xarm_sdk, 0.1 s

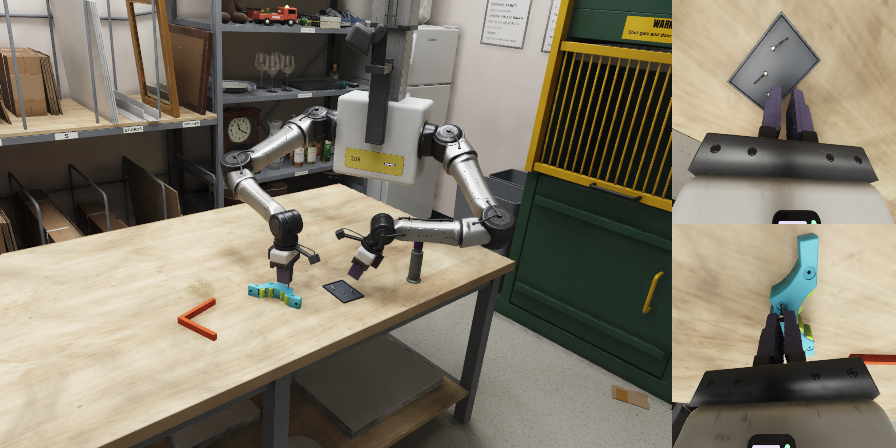R 560 -109 66, -1 1 -100, 100 0 -1, 6. L 433 69 69, -1 -40 -92, -100 0 1, 11. Base. Camera 1819 459 834, -87 -29 -39, -34 94 7
right.set_servo_cartesian([559.8, -108.7, 65.5, -179.3, -0.5, 89.7])
right.set_gripper_position(56)
left.set_servo_cartesian([432.6, 68.7, 69.5, 179.6, -23.3, -89.8])
left.set_gripper_position(98)
base.move(0.0, 0.0, 0.0)

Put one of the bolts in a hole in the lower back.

right.set_servo_cartesian([559.8, -108.0, 64.0, -179.3, -0.5, 89.7])
right.set_gripper_position(0)
left.set_servo_cartesian([432.6, 68.6, 69.5, 179.6, -23.4, -89.8])
